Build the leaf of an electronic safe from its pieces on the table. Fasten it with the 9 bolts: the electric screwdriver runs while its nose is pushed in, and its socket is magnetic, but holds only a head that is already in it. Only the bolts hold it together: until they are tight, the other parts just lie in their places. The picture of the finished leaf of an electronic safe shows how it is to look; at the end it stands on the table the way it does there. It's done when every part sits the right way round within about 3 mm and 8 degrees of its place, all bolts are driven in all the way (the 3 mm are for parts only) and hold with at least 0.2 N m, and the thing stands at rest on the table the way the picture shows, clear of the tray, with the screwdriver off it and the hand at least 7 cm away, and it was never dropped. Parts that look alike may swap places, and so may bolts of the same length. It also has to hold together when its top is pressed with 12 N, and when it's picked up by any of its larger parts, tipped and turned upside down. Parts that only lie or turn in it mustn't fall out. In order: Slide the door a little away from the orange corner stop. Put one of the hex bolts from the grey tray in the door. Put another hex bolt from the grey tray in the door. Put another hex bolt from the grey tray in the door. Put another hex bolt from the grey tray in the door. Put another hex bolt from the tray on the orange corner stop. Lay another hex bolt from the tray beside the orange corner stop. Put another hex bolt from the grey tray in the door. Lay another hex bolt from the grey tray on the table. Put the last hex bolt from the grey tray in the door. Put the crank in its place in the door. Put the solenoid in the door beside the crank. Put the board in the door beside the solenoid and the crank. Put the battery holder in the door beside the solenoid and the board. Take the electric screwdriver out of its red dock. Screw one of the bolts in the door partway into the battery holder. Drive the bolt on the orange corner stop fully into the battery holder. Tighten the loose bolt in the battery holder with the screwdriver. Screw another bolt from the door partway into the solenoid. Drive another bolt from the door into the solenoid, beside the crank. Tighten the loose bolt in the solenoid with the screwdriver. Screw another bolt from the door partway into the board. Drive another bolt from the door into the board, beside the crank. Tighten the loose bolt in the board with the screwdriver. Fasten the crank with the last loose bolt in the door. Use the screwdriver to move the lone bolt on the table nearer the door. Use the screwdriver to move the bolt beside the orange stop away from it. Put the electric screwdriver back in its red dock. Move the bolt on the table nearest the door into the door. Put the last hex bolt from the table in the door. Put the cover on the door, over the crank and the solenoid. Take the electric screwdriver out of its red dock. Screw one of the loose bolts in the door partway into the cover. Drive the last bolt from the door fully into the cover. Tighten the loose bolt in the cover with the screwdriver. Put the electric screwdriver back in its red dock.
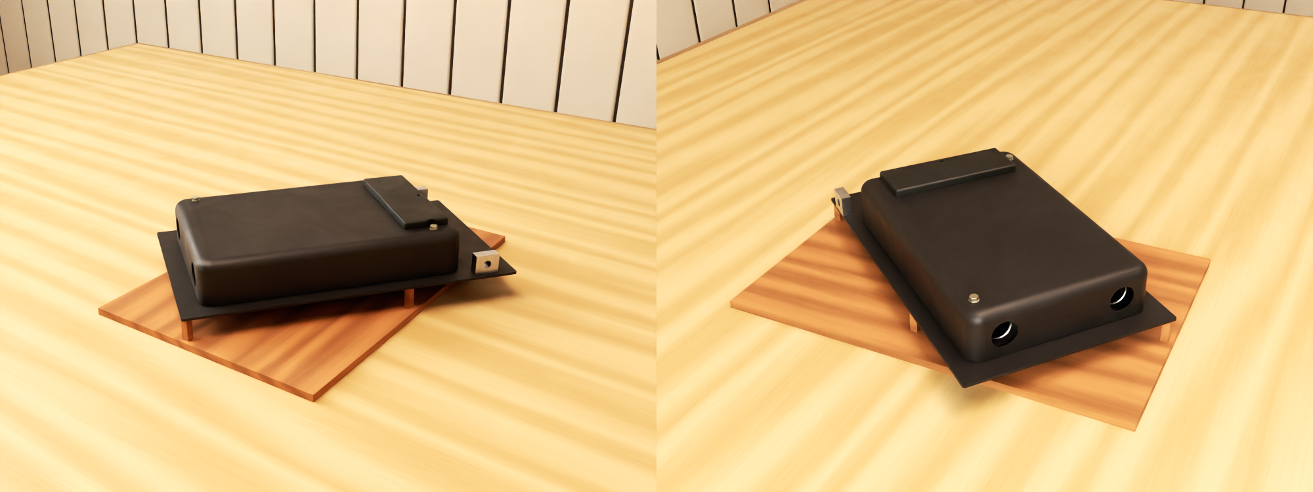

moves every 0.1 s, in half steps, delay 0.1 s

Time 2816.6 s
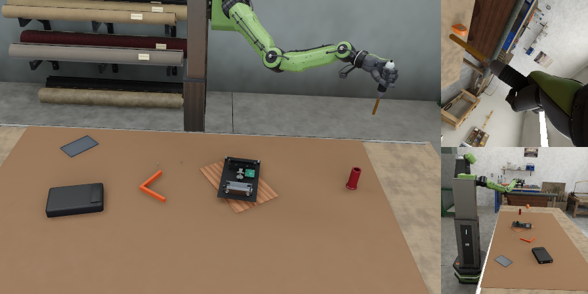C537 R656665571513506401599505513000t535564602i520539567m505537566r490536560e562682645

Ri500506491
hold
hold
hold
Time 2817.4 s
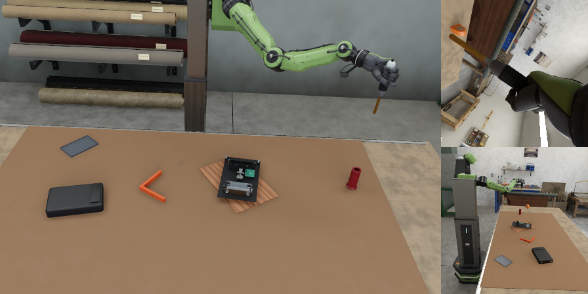C537 R656665571514506401599505514000t535564602i520538566m505537566r490536560e564682646

hold
R499498501
R499498501
Rm501511494
hold
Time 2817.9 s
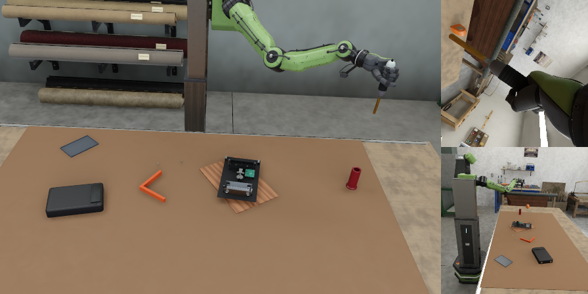C537 R656665571513506401599505514000t535564602i520538566m505537566r490536560e564682646

hold
hold
hold
Rm499511494
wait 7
Ri501506492
Rm500511495
hold
hold
hold
hold
hold
hold
R500504503
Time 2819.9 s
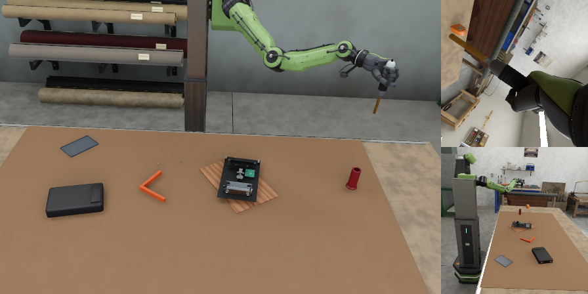C537 R656665571513506401599505514000t535564602i520538567m506537566r490536560e564682646

R500514503e501516501
R500526503e501530501
R502536504e504542501
R503544503i500506491e503548503
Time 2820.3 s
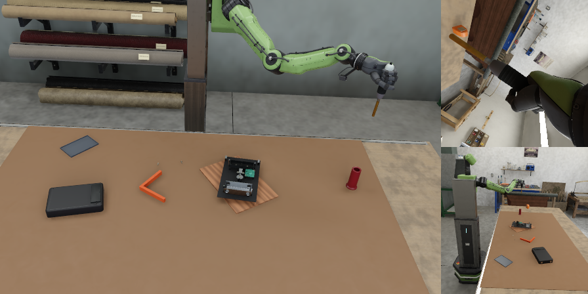C537 R656670571513506401599505514000t535564602i520538567m506537566r490536560e564687645

R502554504m500510494e503556503
R500560503e501564501
R500566503e503572500
R500570503e504582501
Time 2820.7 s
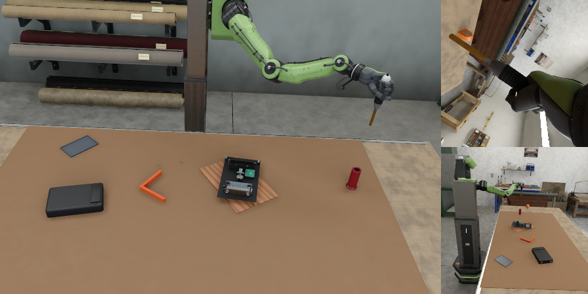C537 R656682571514506401599505514000t535564602i520538566m506537566r490536560e563698645

R500574503e507590501
R500576503e510600501
R502576504e514608502
R502574504e517614502
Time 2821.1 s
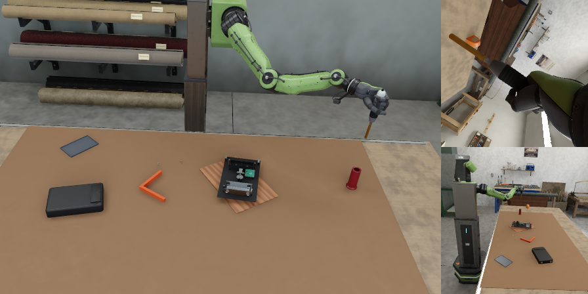C537 R656698571515507401599506516000t535564602i520538566m506537566r490536560e561710646

R502570504e520620502
R500568503e521622500
R500560503e524622500
R500552503e524620500
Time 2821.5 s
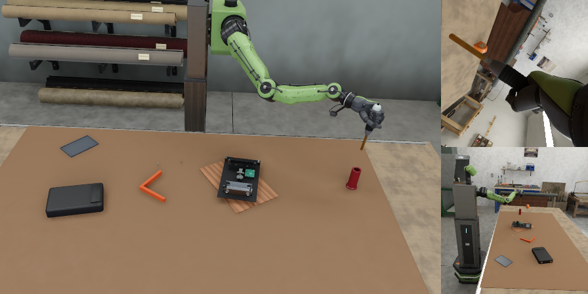C537 R656711571516508402598506517000t535564602i520538566m506537566r490536560e561718646

R500544506e527614500
R500534506e527606500
R500522503e527592500
R500510503e524578500
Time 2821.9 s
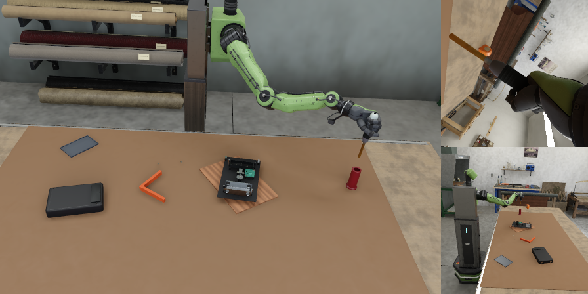C537 R656720571516508402598506516000t535564602i520538566m506537566r490536560e561728646

Re521560500
Re518546500
R500498503e514532502
Rm499511495e510518501
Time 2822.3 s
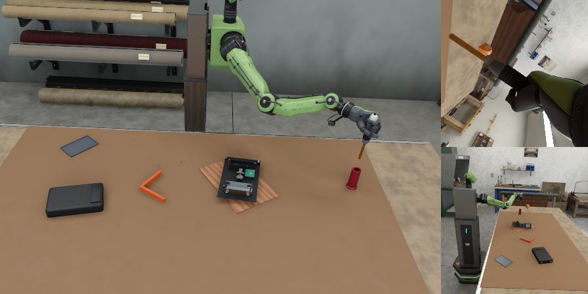C537 R656721571514506401599505514000t535564602i520538566m506537566r490536560e563736646

Re506510500
Re504512501
R500504500
R503510503501498499500
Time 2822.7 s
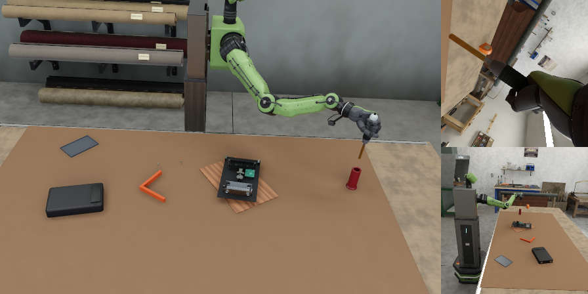C537 R656721571514506401599505514000t535564602i520538566m505537566r490536560e563736646

R504516504
R505518507501496499500
R506516505i501506492
R503510505m500511494
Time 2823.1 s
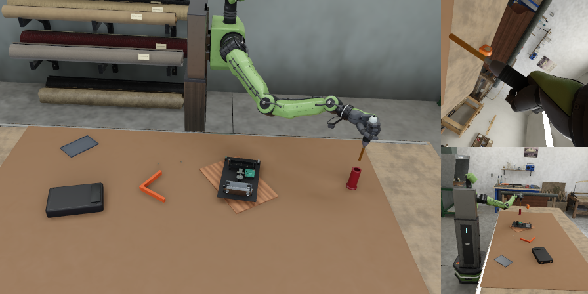C537 R657724571516506401599504516000t535564602i520538566m505537566r490536560e563737646

hold
hold
hold
hold
hold
hold
Rm500511494
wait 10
Ri500506491
hold
hold
Rm501510494
hold
hold
hold
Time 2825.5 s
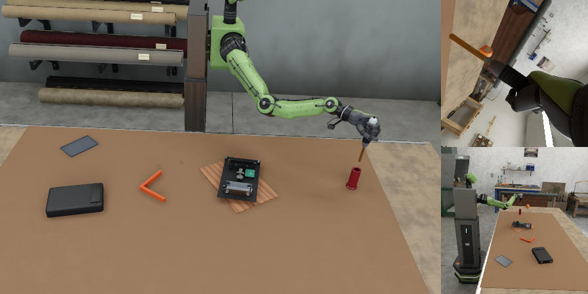C537 R657725572516507402599504516000t535564602i520538566m505537566r490535560e562738646

hold
Rm499511494
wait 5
Rm500511495
hold
hold
hold
R500500503
R502508504499496499500
R500520506499494499500
R497534503499494499500
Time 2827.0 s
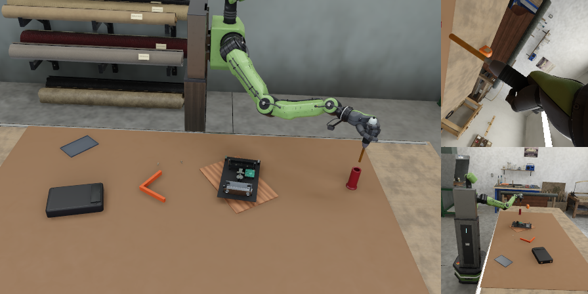C537 R657726572518505402598504518000t535564602i520538566m506537566r490536560e562738646

R497544500500494500500
R500552500501494501500
R504556501501492501500
R503556503500492500500
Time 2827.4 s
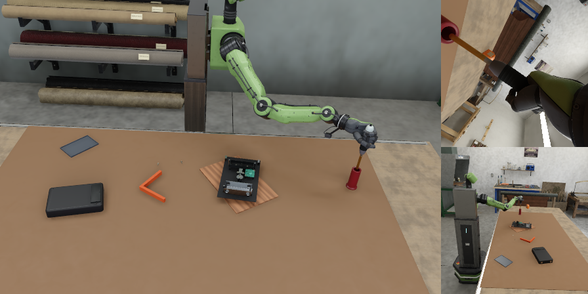C537 R657735571522505402598504522000t535564602i520538566m506537566r490536560e559741645

R499554504500492500500
R497552506503492500500i501506492
R499552504503494500500
R502546504501494501500
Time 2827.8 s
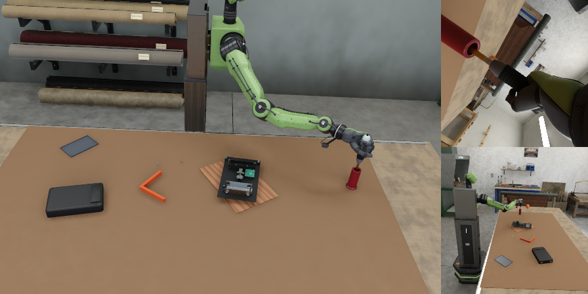C537 R657746571527505404596503527000t535564602i520538566m506537566r490536560e557744646

R503542505501494501500
R502534504
R502526504
R502520504501498501500m499510494
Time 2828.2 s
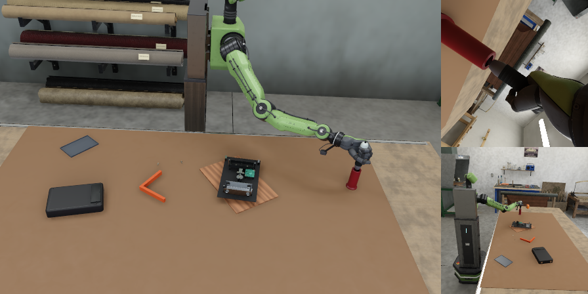C537 R658755571530505405595504530000t535564602i520538566m506537566r490536560e559746648

R500516506
R499510504500498500500
hold
hold
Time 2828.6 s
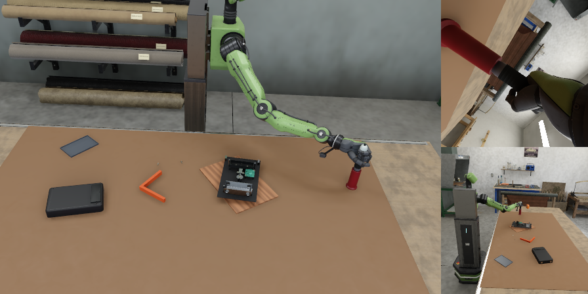C537 R659757572531505405595504531000t535564602i520538566m505537566r490535560e559747649

Ri500507492
Rm500511494
Ri500501499m500503498r500501500
Rt499497504i500497509m500502501
R499500501t499481516i500502535m500502517r500499511
Rt492455523i502530555m500526547r499510540
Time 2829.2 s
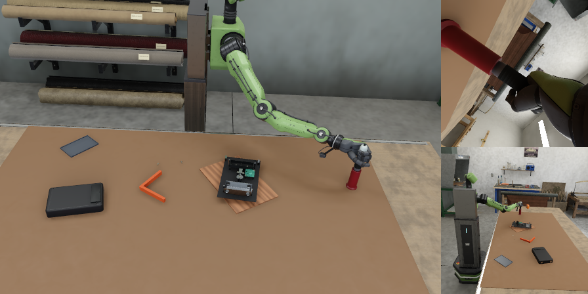C537 R659757572531505405595504531000t535563604i520538569m505536568r490535562e559747649

Rt487441517i505563547m499556554r497543557
Rt486452506i503559521m499564536r499565545
Rt488468497i498535499r498555518
Rt492483496i497514496m500519500
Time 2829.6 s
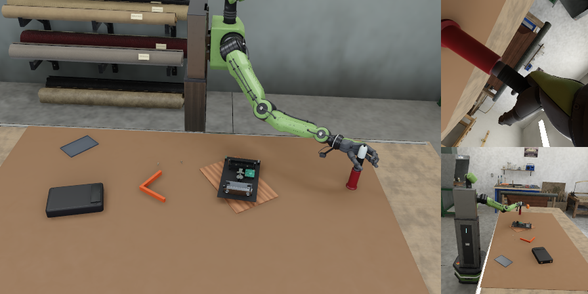C537 R658757572531505405595504531081t521500626i524597627m504595626r489585623e559747649

Rr499513498
Rm500503499r500508499
hold
R497498506500498500500
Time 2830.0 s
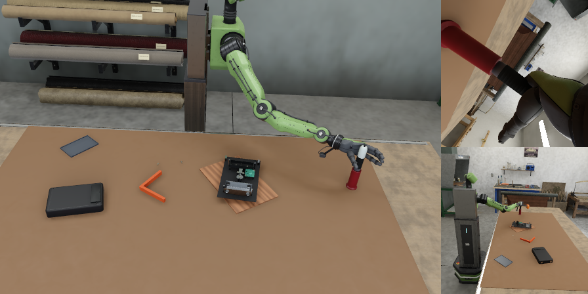C537 R658757572531505405595504531096t515488623i521603625m504606626r487605622e559747649

R491498525500494500500
R486498546500488500500
R482498565500482500500
R482498575500478500500
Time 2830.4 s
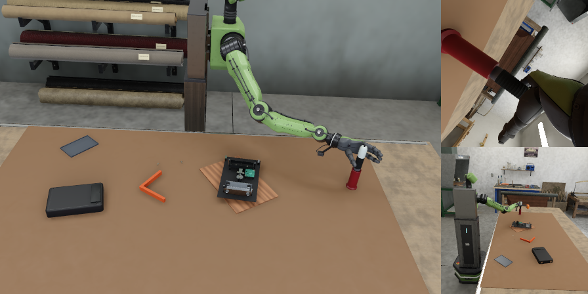C537 R657757577535505406594504535096t515488623i521603625m504606625r488606622e553749647

R485500580500476500500
R486500582501474499500
R489502576501474499500
R490502566500478500500
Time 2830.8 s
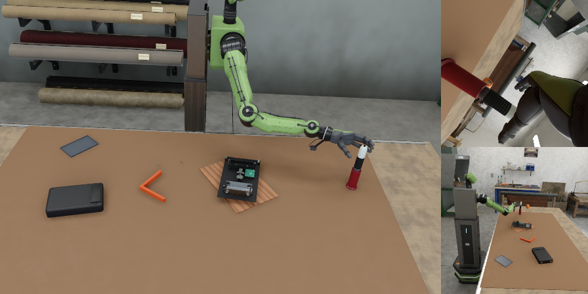C537 R655757593550505413587503550096t515488623i521603625m504606625r488606622e540750643

R494502540500486500500
hold
hold
hold
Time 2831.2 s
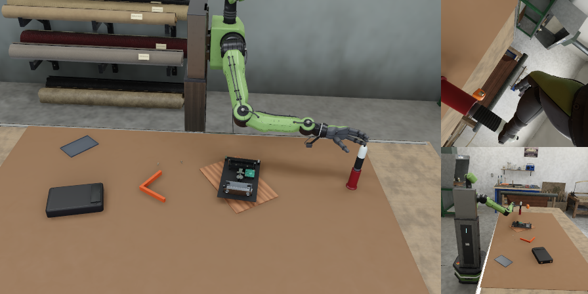C537 R654757602559506419581503559096t515488623i521603625m504606625r488606622e534749641

hold
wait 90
R500498500
R500490500
R500480500e500480500
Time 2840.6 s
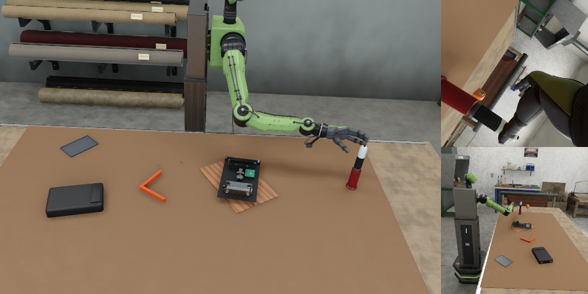C537 R653757602559506419581503559096t515488623i521603625m504606625r488606622e534749641

R499468501e500468503
R500458503e500458503
R500452503e501452501
R500442500e501442501
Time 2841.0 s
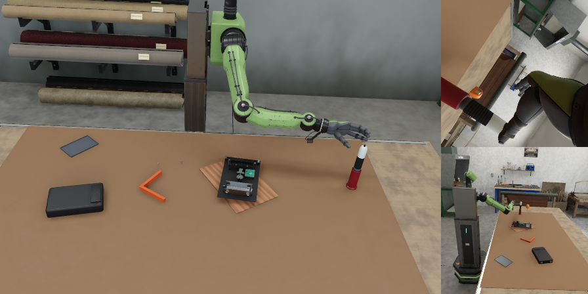C537 R653750602559506419581503559096t515488623i521603625m504606625r488606622e534743640

R500434500e501432501
R500428500e502426504
R500424500e502418507
R500424500e503412511
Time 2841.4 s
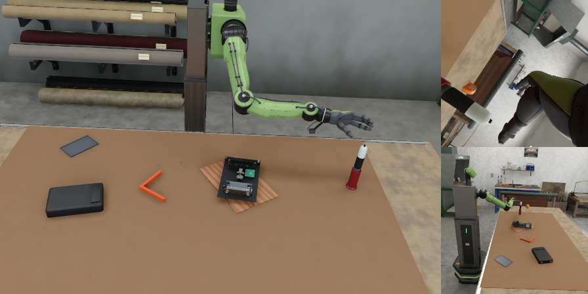C537 R653736602558505419581503559096t515488623i521603625m504606625r488606622e534731639

R501426501e505408515
R503426500e507406519
R503430500e508404524
R503436500e509406526
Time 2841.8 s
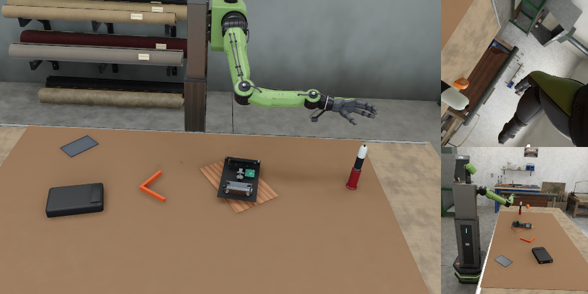C537 R653721602558504419581502558096t515488623i521603625m504606625r488606622e533718637

R504442501e510410531
R506452500e512416532
R506462500e513426533
R506474500e512436532
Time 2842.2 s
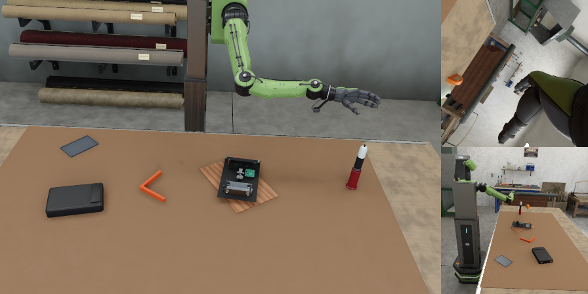C537 R653710602558504419581502558096t515488623i521603625m504606625r488606622e533706637

R504484501e510450531
Re509464526
Re507474522
hold
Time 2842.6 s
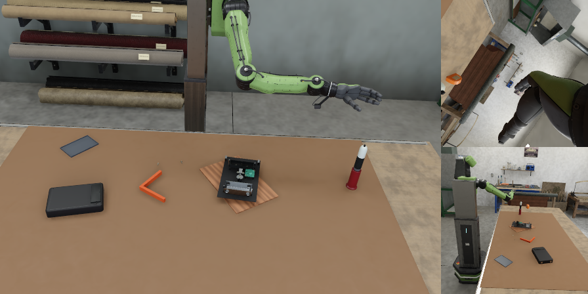C537 R653707602558505419581503559096t515488623i521603625m504606625r488606622e534699640

hold
hold
hold
E495500
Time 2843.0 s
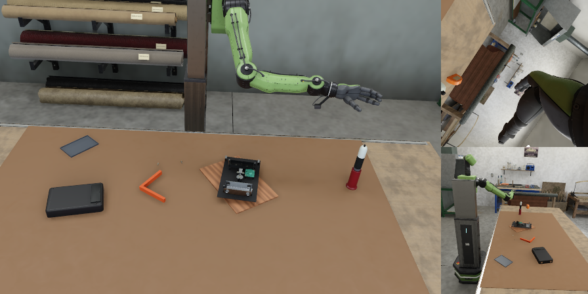C537 R654707602559505419581503559096t515488623i521603625m504606625r488606622e534699640

R499498501 E473500
E441500
E408500
E389499
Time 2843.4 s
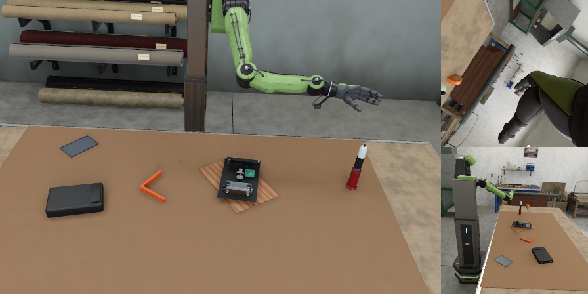C537 R653707602559506419581503559096t515488623i521603625m504606625r488606622e534699640

E390499
E411499
E445500
hold
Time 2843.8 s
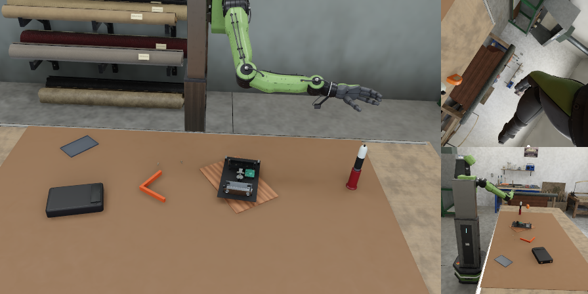C537 R653707602559505419581503559096t515488623i521603625m504606625r488606622e534699640

hold
hold
hold
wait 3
B503500500
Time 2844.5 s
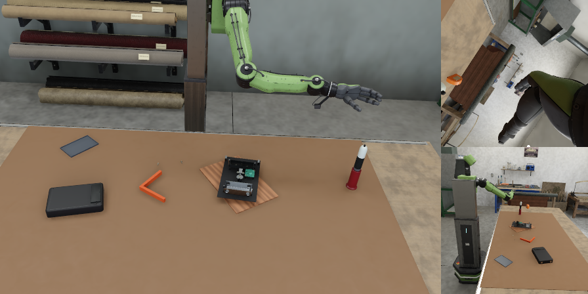C537 R653707602559505419581503559096t515488623i521603625m504606625r488606622e534699640

B512500500
B524500500
B537500500
B549500500
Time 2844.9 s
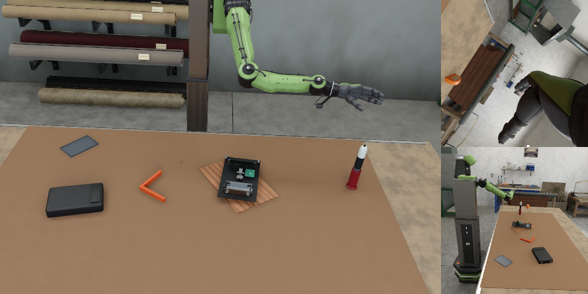C537 R659706602559505419581503559096t515488623i521603625m504606625r488606622e543699640

B558500499
R504502498 B563500499
B566500499
B567500499
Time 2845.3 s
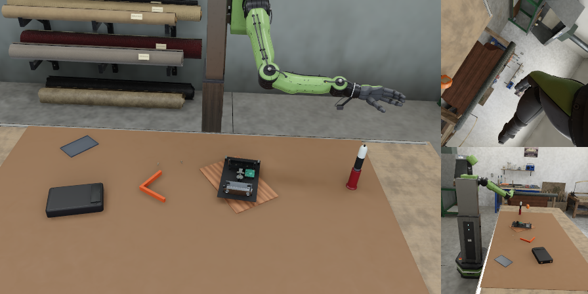C537 R680707602559505419581503559096t515488623i521603625m504606625r488606622e561699640

B564500499
R500500502 B559500500
B551500500
B540500500
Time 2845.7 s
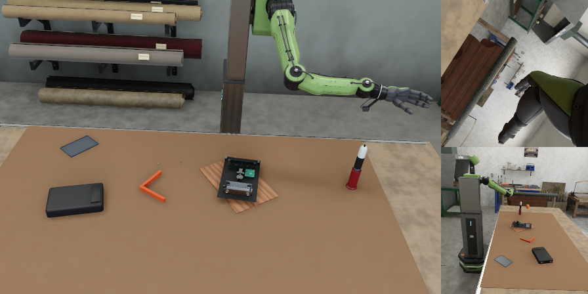C537 R710707602558506419581503559096t515488623i521603625m504606625r488606622e592699640

R496496502 B528500500
B515500500
R492494499 B505500497
R487496489500502502500 B499500488
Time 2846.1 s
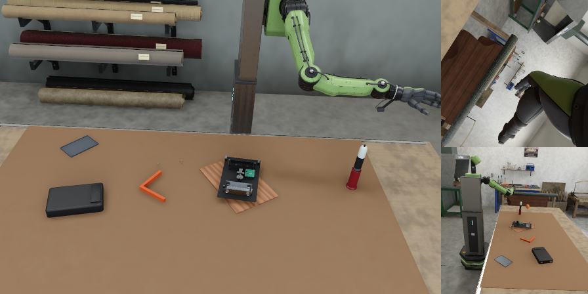C537 R720707602558506419581503558096t515488623i521603625m504606625r488606622e600699640

R477496471502504504500 B499500476
R469496451501506506500 B500500463
R464498439504508506500 B500500452
R463500438504510506500 B500500442
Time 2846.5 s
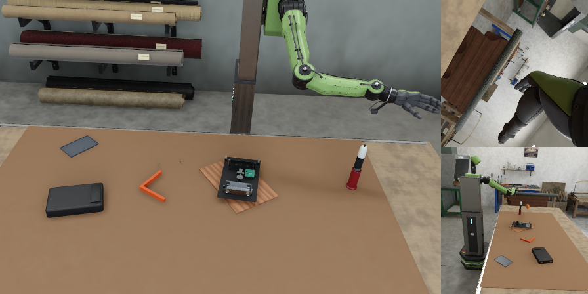C537 R706706588551507414586505551096t515488623i521604625m504607625r488606622e591695636

R461498446504510506500 B500500434
R460498453502510506500 B500500427
R465498463502508504500 B500500422
R470500472503506504500 B500500418
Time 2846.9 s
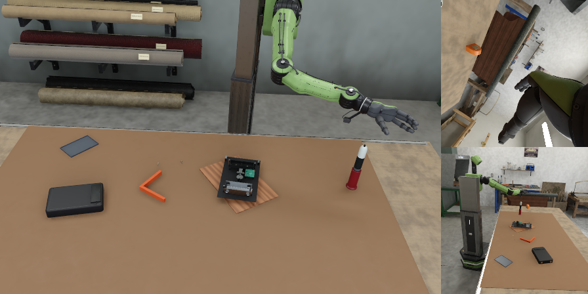C537 R664707555528512405595508529096t515488623i521604625m504607625r488606622e565687631

R478500480502504502500 B500500417
R487500489 B500500419
R497498499 B500500422
R508498505 B500500426
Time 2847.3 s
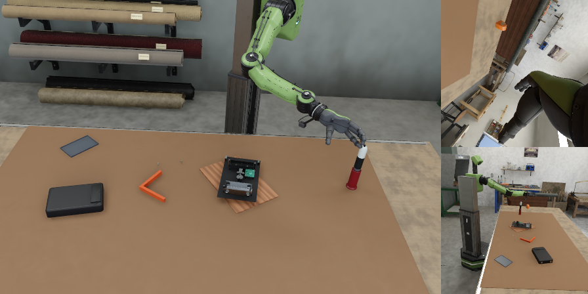C537 R602707534499513401600508500096t515488623i521604625m504607625r488606622e528684637

R520500511498498501500 B500500432
R531500516497496499500 B500500441
R543498519496494498500 B500500451
R555498522496492498500 B500500462
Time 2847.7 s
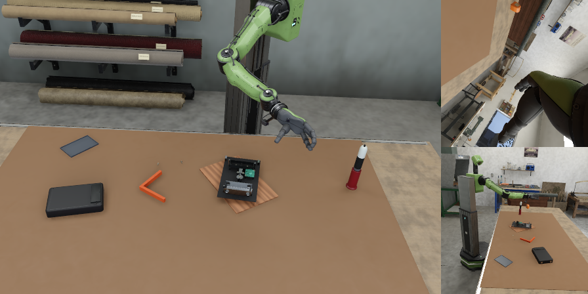C537 R565707533482512402598508483096t515488623i521604625m504607625r488606622e510687646

R564498522493490497500 B500500474
R568500522493490498500 B500500487
R571502521492490496500
R565502519493492498500
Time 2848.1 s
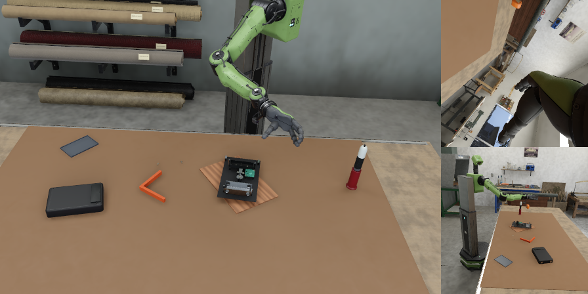C537 R564707538483508402598505483096t515488623i521604625m504607625r488606622e509694650

R548500514496494498500
R526500508
R511500504499498498500
hold
